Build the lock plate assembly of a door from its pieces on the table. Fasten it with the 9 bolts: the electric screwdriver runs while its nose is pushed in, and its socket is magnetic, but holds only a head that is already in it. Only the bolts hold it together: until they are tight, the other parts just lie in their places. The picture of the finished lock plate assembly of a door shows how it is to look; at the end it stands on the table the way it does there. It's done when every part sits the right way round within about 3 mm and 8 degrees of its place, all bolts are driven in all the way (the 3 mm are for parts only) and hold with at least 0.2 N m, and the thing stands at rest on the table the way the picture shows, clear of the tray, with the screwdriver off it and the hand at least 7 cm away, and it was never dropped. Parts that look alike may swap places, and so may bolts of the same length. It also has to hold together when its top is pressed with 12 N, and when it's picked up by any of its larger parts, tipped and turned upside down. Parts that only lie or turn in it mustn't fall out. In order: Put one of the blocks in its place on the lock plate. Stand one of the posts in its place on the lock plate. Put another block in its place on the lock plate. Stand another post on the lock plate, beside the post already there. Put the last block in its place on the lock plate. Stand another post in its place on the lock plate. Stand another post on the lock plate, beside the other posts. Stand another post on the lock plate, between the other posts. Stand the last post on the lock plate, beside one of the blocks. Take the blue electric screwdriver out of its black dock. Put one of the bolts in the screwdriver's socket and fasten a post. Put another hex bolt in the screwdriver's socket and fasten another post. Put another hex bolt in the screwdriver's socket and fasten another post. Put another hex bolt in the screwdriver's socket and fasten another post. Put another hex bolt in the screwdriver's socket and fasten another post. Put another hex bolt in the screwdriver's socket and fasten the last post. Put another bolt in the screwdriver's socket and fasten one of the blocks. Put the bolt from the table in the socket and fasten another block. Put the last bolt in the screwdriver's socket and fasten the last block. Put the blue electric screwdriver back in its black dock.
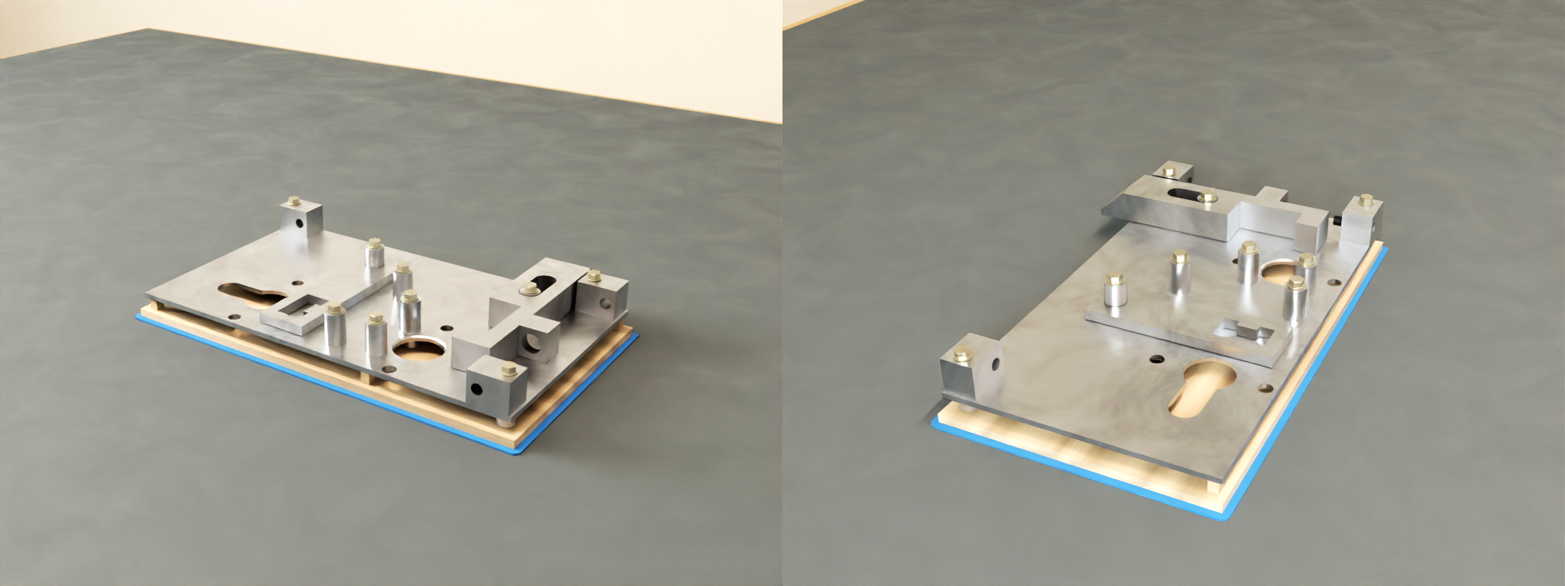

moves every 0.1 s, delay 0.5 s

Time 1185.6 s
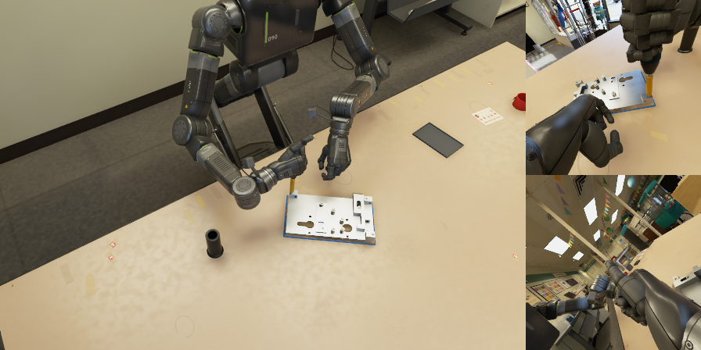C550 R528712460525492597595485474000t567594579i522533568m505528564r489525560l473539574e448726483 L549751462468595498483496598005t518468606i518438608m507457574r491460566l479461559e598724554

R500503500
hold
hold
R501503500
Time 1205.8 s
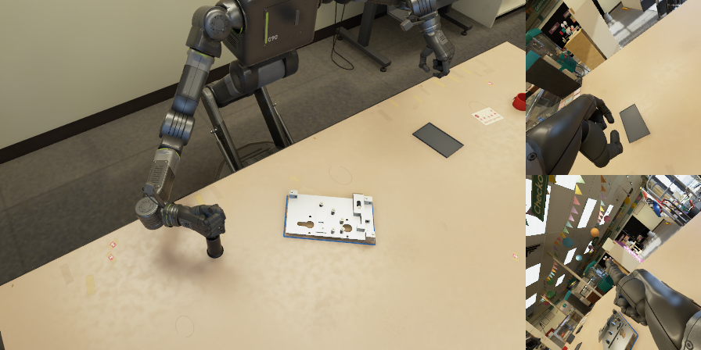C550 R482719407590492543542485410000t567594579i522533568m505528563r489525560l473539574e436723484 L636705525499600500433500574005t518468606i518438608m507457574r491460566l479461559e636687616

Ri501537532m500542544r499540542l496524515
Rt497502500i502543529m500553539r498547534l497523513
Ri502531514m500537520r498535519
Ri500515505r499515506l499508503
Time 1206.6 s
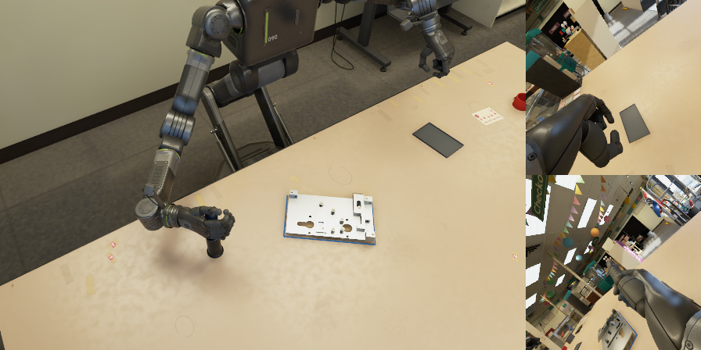C550 R482720407590492543542485410000t565595579i523571603m505573609r488566602l469562589e437723484 L636705526499600500433500574005t518468606i518438608m507457574r491460566l479461559e636687616

R486498491
R482496486
R478491485
R474486488
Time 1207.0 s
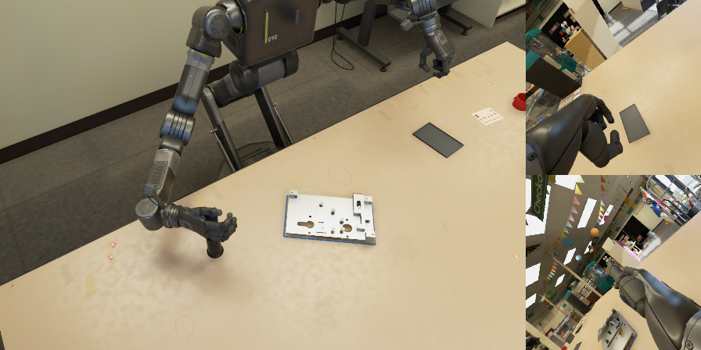C550 R481720407590492543542485410000t564596580i523580605m505584611r487578606l468568591e437723484 L636705526499600500433500574005t518468606i518438608m507457574r491460566l479461559e636687616

R473482494
R474482499
R477485502
R480486503
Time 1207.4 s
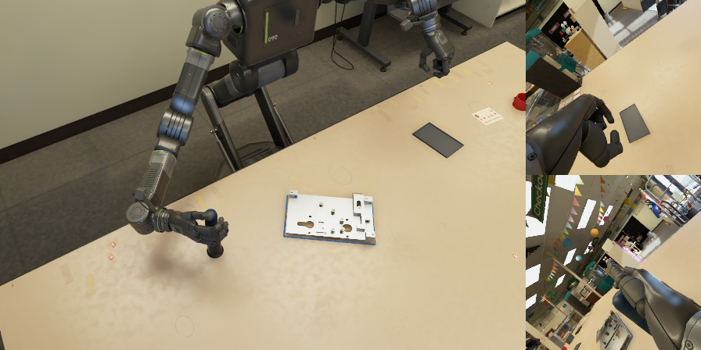C550 R475719402590491543542485410000t564596580i523580605m505584611r487578606l468569591e437718479 L636705526499600499433500574005t518468606i518438608m507457574r491460566l479461559e636687616

R488490502
R495495501
hold
R501499501
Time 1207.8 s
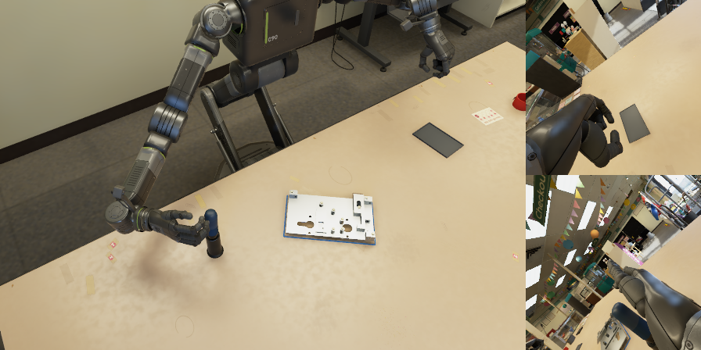C550 R463712400590492543542485410000t564596580i523580605m505584611r487578606l468569591e433706472 L636705526499600500433500574005t518468606i518438608m507457574r491460566l479461559e636687616

hold
hold
hold
R500499501
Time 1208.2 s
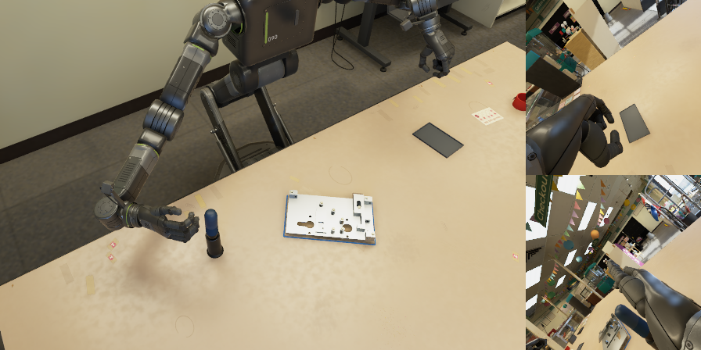C550 R460710400590491543542485410000t564596580i523580605m505584611r487578606l468569591e431704472 L636705526499600500433500574005t518468606i518438608m507457574r491460566l479461559e636687616

hold
hold
hold
hold
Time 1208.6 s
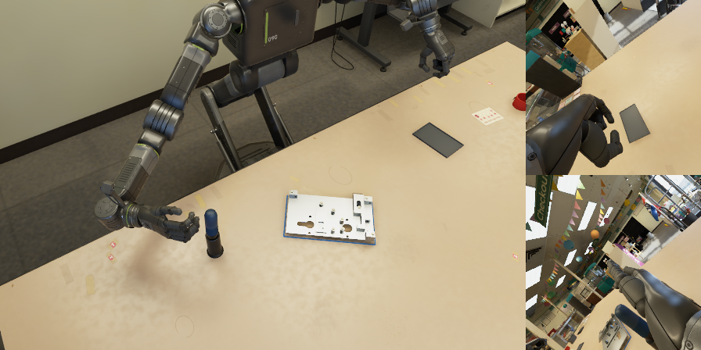C550 R460710400590492543542485410000t564596580i523580605m505584611r487578606l468569591e431705472 L636705526499600500433500574005t518468606i518438608m507457574r491460566l479461559e636687616

hold
hold
hold
hold
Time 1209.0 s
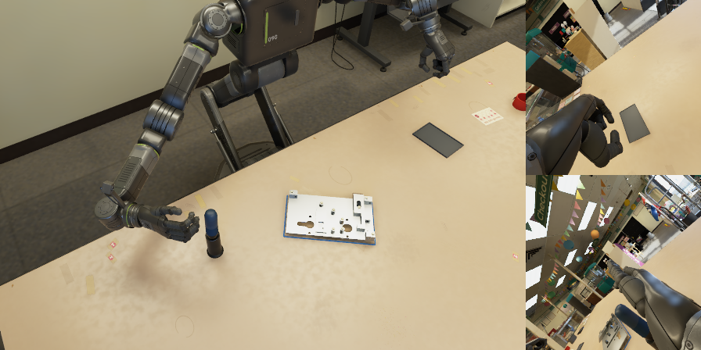C550 R460710400590492543542485410000t564596580i523580605m505584611r487578606l468569591e431705472 L636705525499600500433500574005t518468606i518438608m507457574r491460566l479461559e636687616

hold
hold
hold
hold
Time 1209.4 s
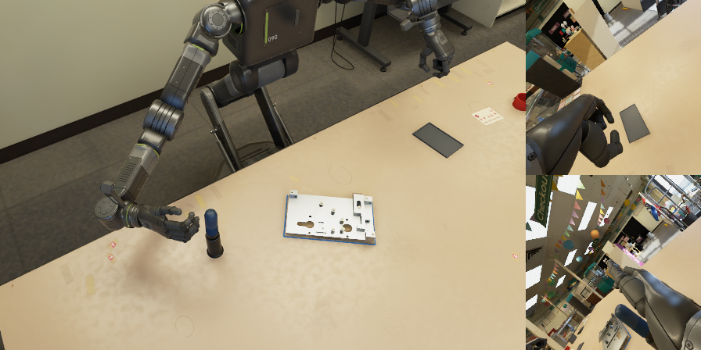C550 R460710400590492543542485410000t564596580i523580605m505584611r487578606l468569591e431705472 L636705525499600500433500574005t518468606i518438608m507457574r491460566l479461559e636687616

done
